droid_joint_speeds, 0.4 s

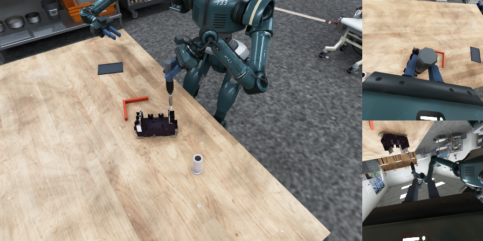R joints 80 81 -91 82 -12 86 79, 415 -344 1036, 1 98 -21, -100 1 0, 22. L joints 54 24 -31 112 52 -92 12, 531 76 1067, 56 -48 -68, -65 -76 0, 29. Torso joints 374. Base. Camera 1113 580 1654, -53 -40 -75, -60 80 0

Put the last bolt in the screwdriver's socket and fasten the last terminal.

[0.06, 0.10, 0.08, -0.15, -0.02, 0.28, 0.09, 0.80, -0.05, 0.03, 0.01, 0.01, 0.00, 0.04, -0.03, 1.00, 0.000, 0.000, 0.000, 0.000]
